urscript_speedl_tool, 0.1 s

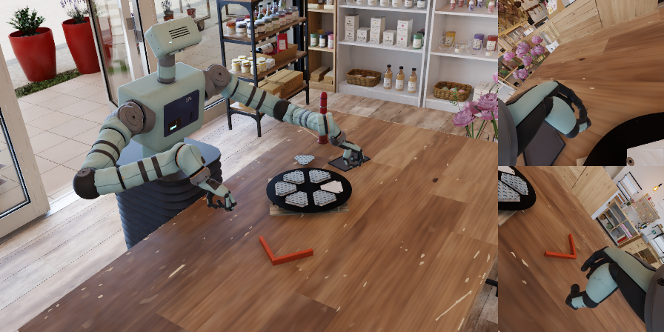R -142 859 1296, 0 100 0, 90 0 -44, 18, tips 14 18 91, 14 60 92, 5 36 62. L 328 946 1661, 3 97 -26, -97 -3 -24, 0, tips 15 -33 90, 17 -44 91, 6 -37 57. Base. Camera 1007, -3 48 88, 100 7 0

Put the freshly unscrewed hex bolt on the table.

speedl(in_tool([-0.008, -0.002, 0.002, 0.00, 0.00, 0.00]), a=5) # right
rq_move(198) # right
set_thumb([0.000, 0.000, 0.000]) # right
set_index([0.000, 0.000, 0.000]) # right
set_middle([0.000, 0.000, 0.000]) # right
speedl(in_tool([0.005, 0.006, -0.002, 0.00, 0.00, 0.00]), a=5) # left
rq_move(255) # left
set_thumb([0.000, 0.000, 0.000]) # left
set_index([0.000, 0.000, 0.000]) # left
set_middle([0.000, 0.000, 0.000]) # left
set_base([0.000, 0.000, 0.00])
